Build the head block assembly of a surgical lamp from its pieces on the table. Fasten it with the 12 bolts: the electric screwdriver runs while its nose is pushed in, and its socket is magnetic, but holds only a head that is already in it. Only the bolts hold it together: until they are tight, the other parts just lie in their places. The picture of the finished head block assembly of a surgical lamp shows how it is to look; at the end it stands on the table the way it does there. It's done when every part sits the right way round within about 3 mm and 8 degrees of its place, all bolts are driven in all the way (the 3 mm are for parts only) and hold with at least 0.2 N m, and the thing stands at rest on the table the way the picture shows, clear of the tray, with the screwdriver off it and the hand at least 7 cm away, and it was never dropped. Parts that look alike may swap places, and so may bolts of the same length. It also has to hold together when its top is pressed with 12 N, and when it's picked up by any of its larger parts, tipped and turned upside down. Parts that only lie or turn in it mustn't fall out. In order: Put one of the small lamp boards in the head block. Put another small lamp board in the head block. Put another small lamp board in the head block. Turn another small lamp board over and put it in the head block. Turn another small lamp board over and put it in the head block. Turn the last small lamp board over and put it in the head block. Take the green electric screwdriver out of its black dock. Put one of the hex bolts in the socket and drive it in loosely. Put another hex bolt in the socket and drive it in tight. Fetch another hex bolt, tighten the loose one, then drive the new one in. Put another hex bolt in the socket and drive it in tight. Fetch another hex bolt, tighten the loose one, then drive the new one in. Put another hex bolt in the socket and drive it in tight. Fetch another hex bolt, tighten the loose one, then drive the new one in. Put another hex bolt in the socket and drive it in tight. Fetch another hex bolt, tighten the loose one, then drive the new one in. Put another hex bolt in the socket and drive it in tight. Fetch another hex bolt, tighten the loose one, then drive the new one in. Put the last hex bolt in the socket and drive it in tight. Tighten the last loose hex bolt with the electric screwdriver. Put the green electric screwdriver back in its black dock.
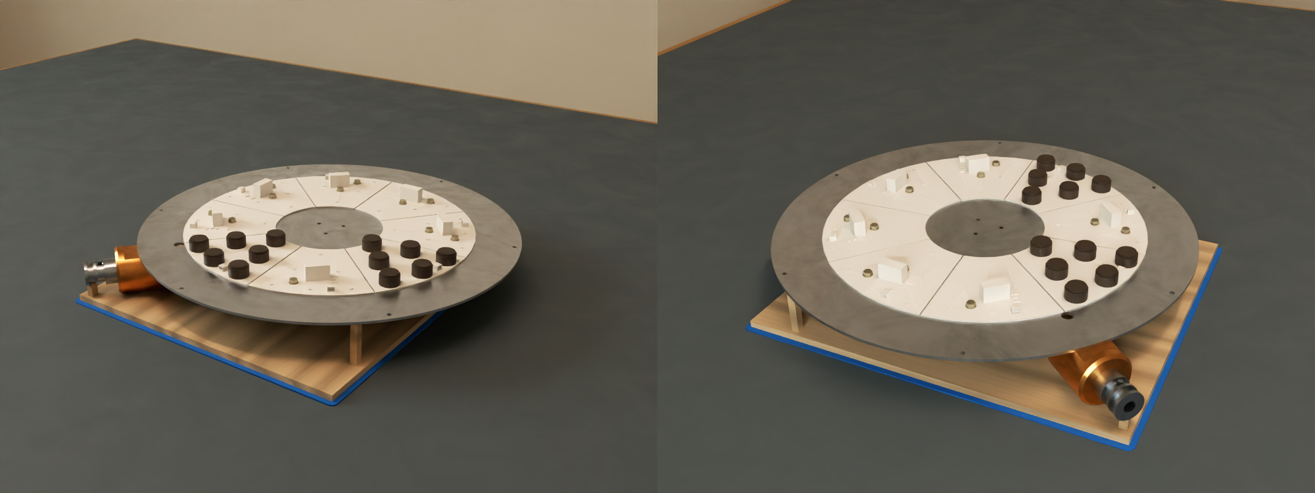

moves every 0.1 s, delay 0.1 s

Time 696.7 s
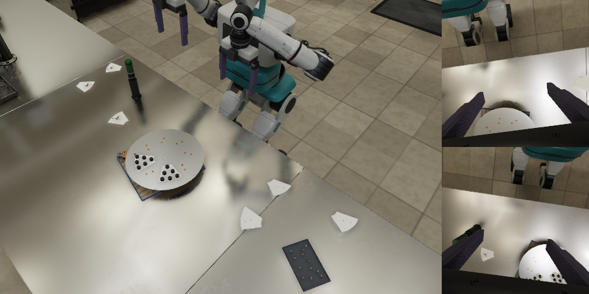C549 R454662536500600499574499432128e444629602 L517684489500600500574500432128e582650475

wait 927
R500501500 L500501500
Re496495502 Le502496498
Re493491503
Re493490504
Re493491504 Le503493497
Re493490503 Le504492497
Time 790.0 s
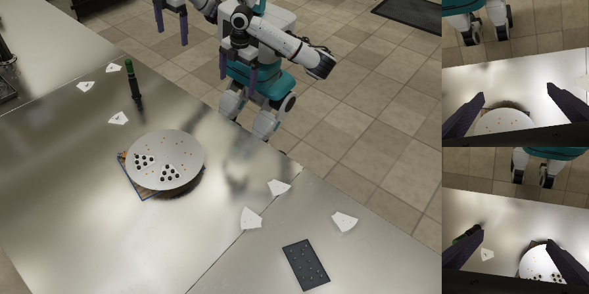C549 R454662536500600499574499432128e442626603 L517684489500600500573500432128e583648474

Re492488504 Le504490497
Re492487504 Le504489496
Re492486504 Le504489497
Re492487503 Le504489497
Re492487503 Le504488497
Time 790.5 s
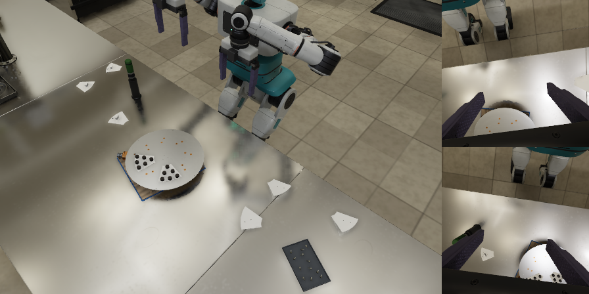C549 R454662536500600499574499432128e438619605 L517684489501600500574500432128e585642472

Re493487503 Le503488497
Re494487502 Le503489498
Re495489502 Le503490498
Re495490501
R500499500 L500499500
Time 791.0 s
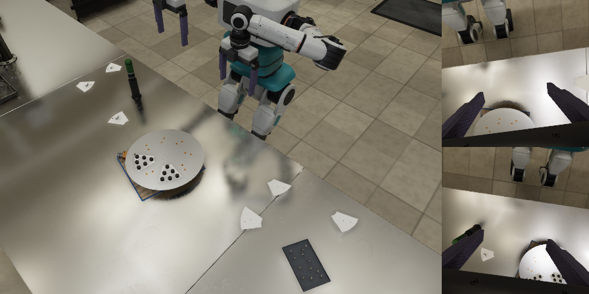C549 R454662536500600499574499432128e434612606 L517684489501600500574500432128e587636470

Re497492501 Le501494499
hold
L500499500
hold
hold
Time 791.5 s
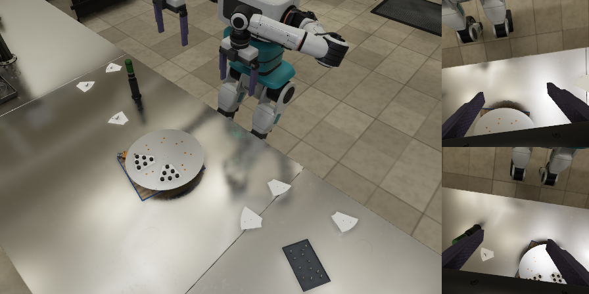C549 R454662536500600499574499432128e433609606 L517684489501600500574500432128e588633470

hold
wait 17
R499501501500501500460
R494504504500503500460
R488508508500507500460
R482514513500512500460
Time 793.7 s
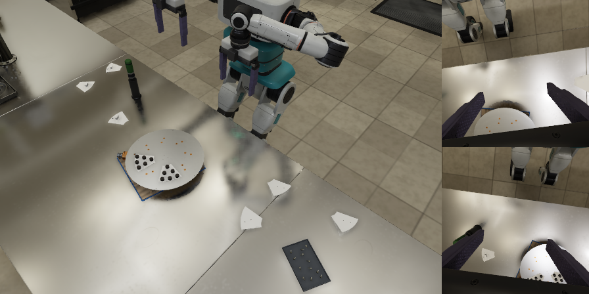C549 R453663537500600499572499431125e432610607 L517684489500600500574500432128e588633470

R477518517500515500460
R473520520500517500460
R471521521500518500460e490510526
R471521521500518500460
R472521521500518500470
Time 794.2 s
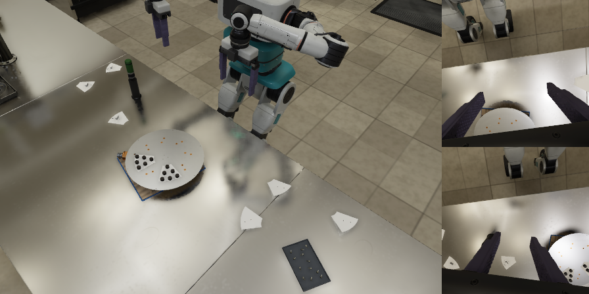C549 R440673546500600499549499413050e427615620 L517684489500600500574500432128e588633470

R472522521501518500500
R471521520500518500500
R471521521500518500500
R472521522501518500500e497511522
R471521521501518501500
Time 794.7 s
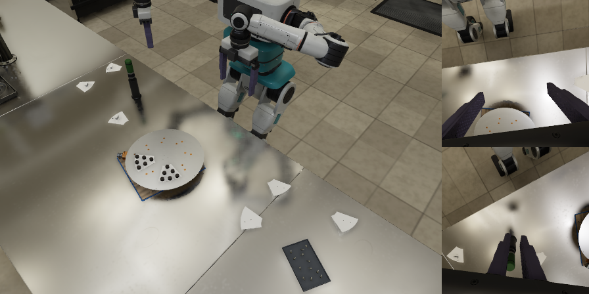C549 R425685558500600499516499401020e423624633 L517684489500600500574500432128e588633470

R470520520500518501500
R471521520500518500500
R472522521500518500500
R472521521500518501500
R471521521500518501500e501509514
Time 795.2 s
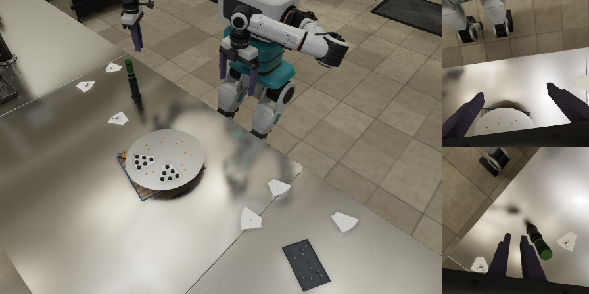C549 R409697570500600499481499402020e422631644 L517684489500600500574500432128e588633470

R471521521500518500500
R471521520500518500500
R472522521500518501500
R472521521500518501500
R472521521500518500500
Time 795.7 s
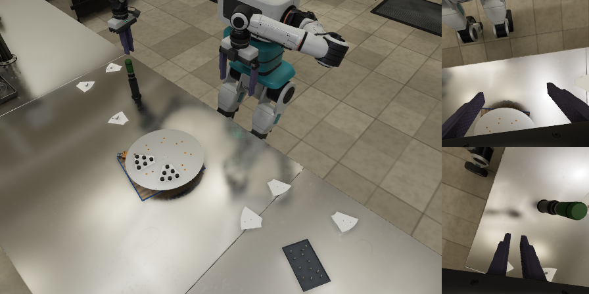C549 R393709581500600499448499415020e422637651 L517684489500600500574500432128e588633470

R471521521500518500500
R471521521501518501500
R471521520501518501500
R471522520500518501500
R471522521500518501500
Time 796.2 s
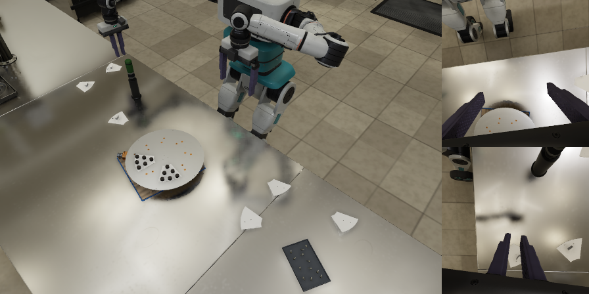C549 R377721593500600500422500438020e422642652 L517684489500600500574500432128e588633470

R472521521500518500500
R473521520500517500500
R473522519500516501500
R476522517500515501500
R483523512500511501500
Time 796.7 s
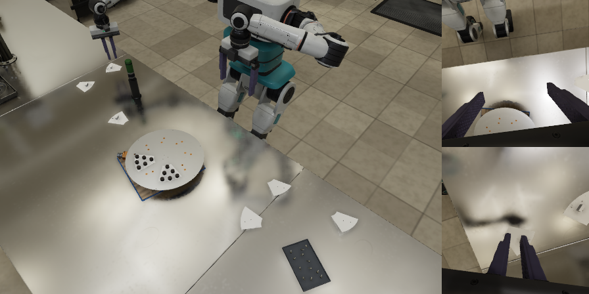C549 R361733605500600500405500468020e420647648 L517684489500600500574500432128e588633470

R489523507500507501500
R495521503
R498516501
R499508499
hold
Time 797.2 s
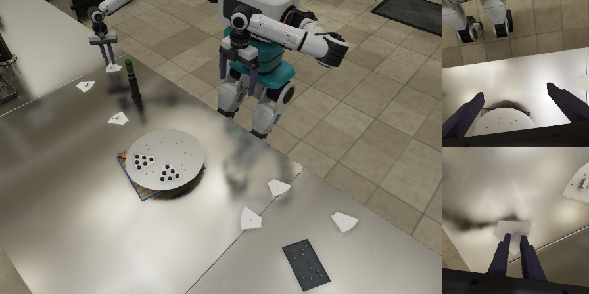C549 R356745609500600500402500479020e418653643 L517684489500600500574500432128e588633470

R500500500
hold
hold
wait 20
R500502500
R499506500
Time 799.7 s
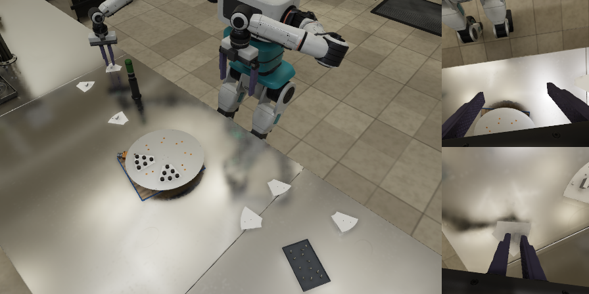C549 R356745609500600500402500479020e418653642 L517684489500600500574500432128e588633470

R499508500
R499508500
R499506500
hold
hold
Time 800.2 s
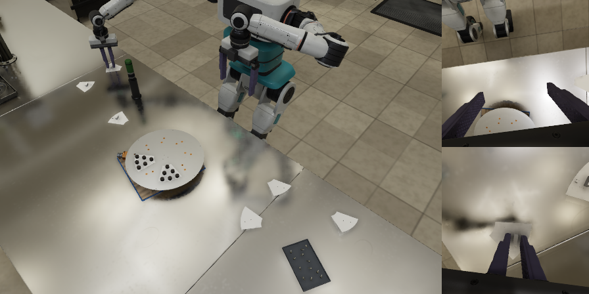C549 R355749609500600500402500479020e418655641 L517684489500600500574500432128e588633470

R500500499500500500480
hold
hold
hold
hold
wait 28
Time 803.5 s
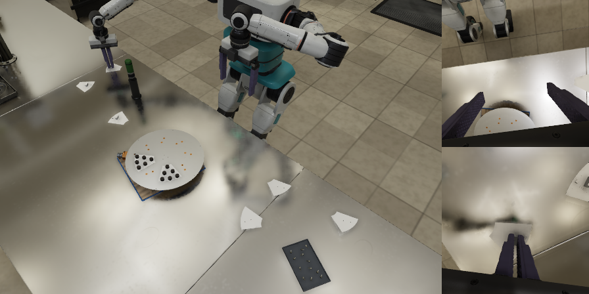C549 R355749609500600500402500479007e418655641 L517684489500600500574500432128e588633470

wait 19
R500497500
R500489500
R503479500
R510468500
R518461499
R525458499
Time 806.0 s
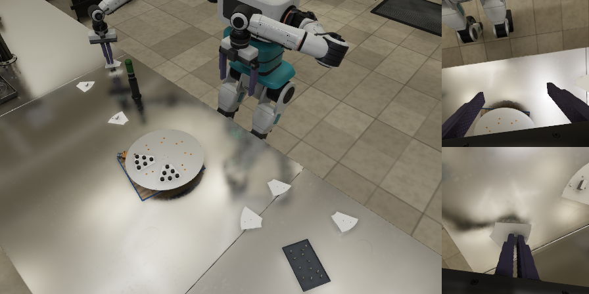C549 R357740608499600500402499479007e419650646 L517684489500600500574500432128e588633470

R530459499
R533459499
R534459499
R534459498
R533459498
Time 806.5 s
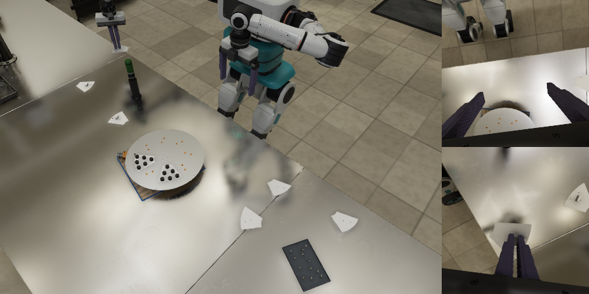C549 R373717607498600500402498479007e426646662 L517684489500600500574500432128e588633470

R533459498
R533460498
R531461498
R528466498
R521475498
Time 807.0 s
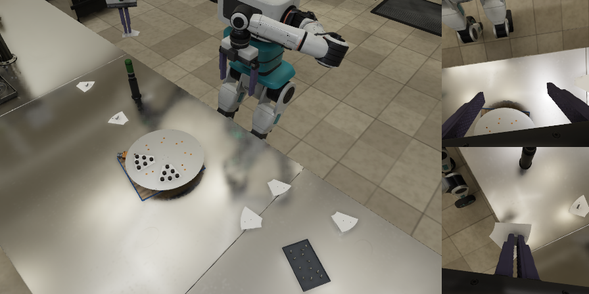C549 R391694606498600500402498479007e429646669 L517684489500600500574500432128e588633470

R513485499
R506494500
hold
hold
hold
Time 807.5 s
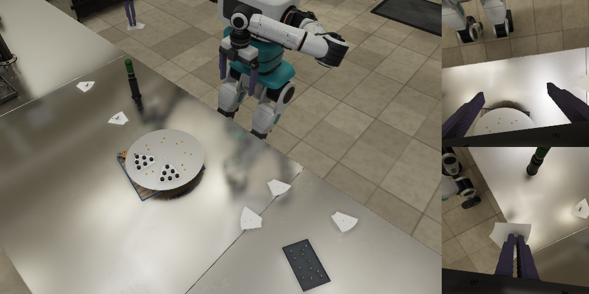C549 R397687606500600500402500479007e429645669 L517684489500600500574500432128e588633470

hold
B501500500
B510500500
B524500500
R498501498 B535500500
B537500500
B529500500
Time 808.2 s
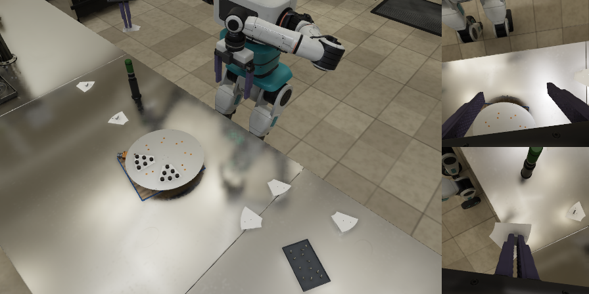C549 R391687599499600500402499479007e423645662 L511684482500600500574500432128e582633463

B513500501
R501499499 L503499501 B501500506
R501498494499498501500 L507499501500499500500 B497500516
R500499485500497501500 L512500497500497500500 B498500527
R500501477501496500500e494486486 L515501495500495500500 B500500538
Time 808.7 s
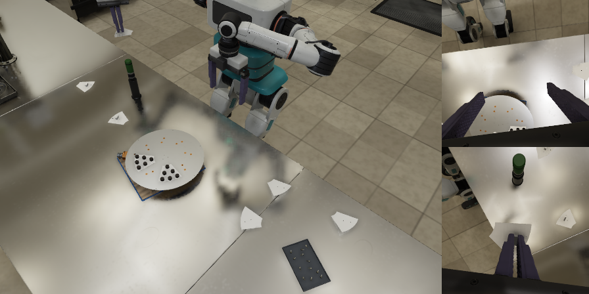C549 R386687589499600500403499476007e416644653 L509684476501600500575500434128e580633459

R501500475500495500500 L517500496500495500500 B501500548
R502499477499495501500 L517500498500496500500 B500500556
R503500480500496500500 L516500499500496500500 B500500563
R504499482500497500500 L514499500500497500500 B500500569
R504500484499497500500 L511500501500497500500 B500500573
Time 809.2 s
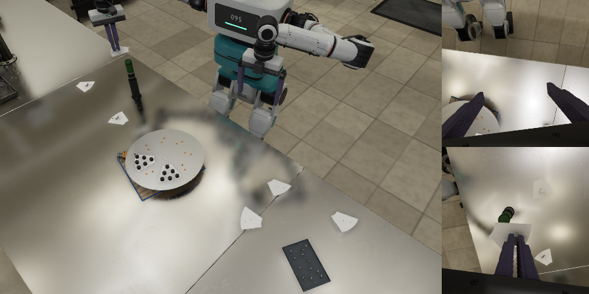C549 R390687548499600501413500450007e403638619 L539684473500600500591500458128e612635472

R504500488499498500500 L509500501 B500500576
R503500492 L506499502500498500500 B500500577
R502500496500499501500 L503500501 B500500575
R500500500 B500500572
R498500504 L498500499500501499500 B500500568
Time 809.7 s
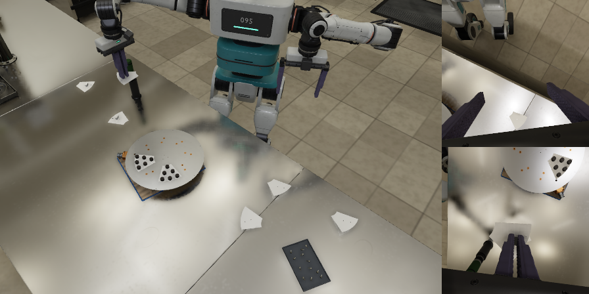C549 R409687502499600500434500425007e399636574 L575684480500600500599500490128e644636502

R495500506499501499500 L495500498500502499500 B500500562
R493500509499503499500 L492500496500502500500 B500500555
R490500511500503500500 L490500495500503500500 B500500546
R488500513500503500500 L488499494500504500500 B500500536
R485500515500504500500 L486499492500504500500 B500500526
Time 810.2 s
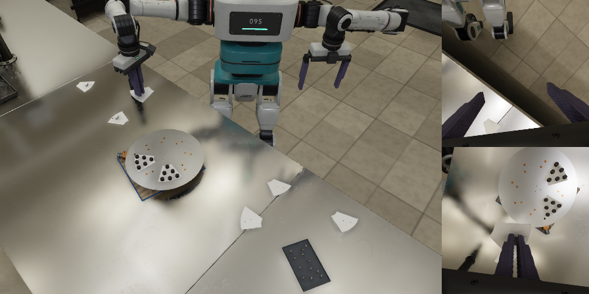C549 R428687479499600500450499413007e403638548 L594684489500600500600500509128e658635526

R483500517500505500500 L485500491500504500500 B500500515
R483500517500505500500 L485501490500504500500
R485500516501504500500 L486500491500504500500
R488500512501503500500 L489500494500504500500
R494500507 L495500497
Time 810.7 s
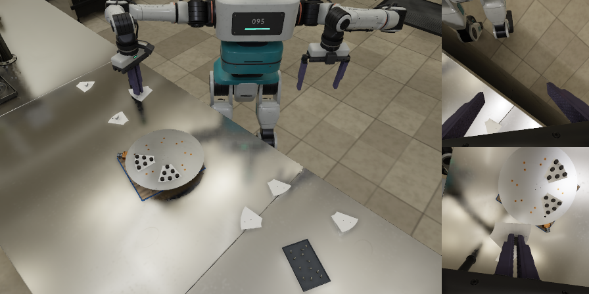C549 R425687482499600499448499415007e401643550 L591684488500600501600500506128e654634525

L499500499
R500500501 L500500499
hold
hold
hold
hold
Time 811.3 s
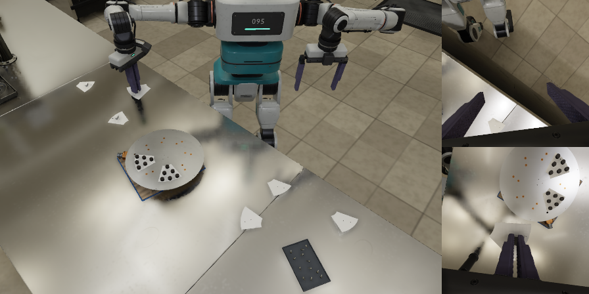C549 R423687484499600500447500415007e401644551 L590684487500600500600500505128e653634523

L500500500
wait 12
R501502497
R502506491500498500500
R504513482500496500500
R507521472500495500500
R509526464499494500500
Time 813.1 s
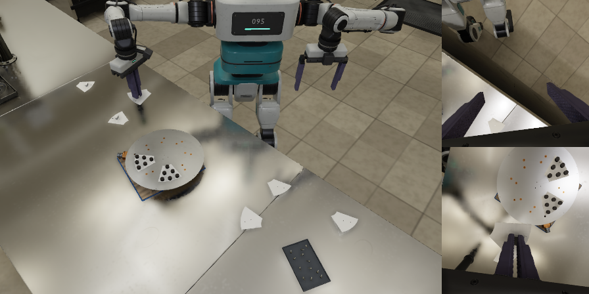C549 R424691478499600501450500413007e402643548 L590684487500600500600500505128e653634523

R510528460499493500500
R511529458499492500500
R511530458499492500500
R510529458498492500500e521498465
R510529458498492500500
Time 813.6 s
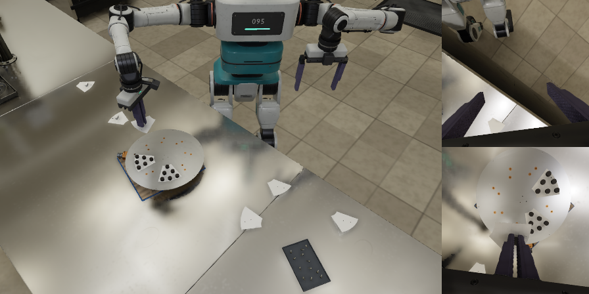C549 R430707456500600501463501407007e409640530 L590684486500600500600500505128e653634523

R510528458499492500500
R510529457499492500500
R509529459498493500500
R508529464498494500500
R507528472499495500500
